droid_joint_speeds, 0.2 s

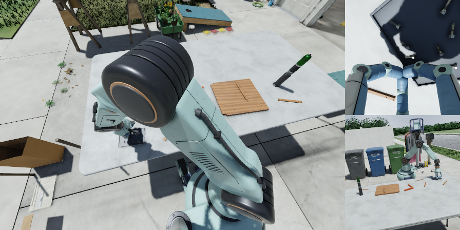R joints -51 35 104 -41 33 -30, 342 387 16, 25 -3 -97, -40 91 -13, 0, tips 0 -7 132, 7 4 133, -7 4 132. Torso joints 180. Base. Head -14 62. Camera 41 194 650, 46 -11 -88, -24 -97 0

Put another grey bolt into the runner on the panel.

[-0.03, -0.04, 0.07, -0.33, -0.03, 0.33, 1.00, 0.000, -0.007, 0.007, 0.000, 0.000, 0.000, 0.000, 0.000, 0.000, 0.000, 0.000, 0.000, 0.00, 0.00, 0.00]
